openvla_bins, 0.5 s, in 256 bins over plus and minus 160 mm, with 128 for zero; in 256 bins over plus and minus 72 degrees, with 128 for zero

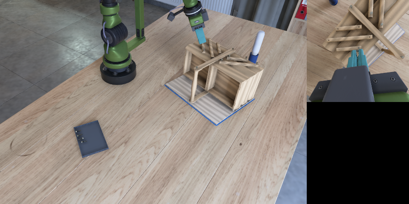R 196 -255 1054, 37 66 65, 3 69 -72, 6. Camera 1533, 1 -72 -69

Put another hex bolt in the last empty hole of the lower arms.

130 101 167 128 139 120 1
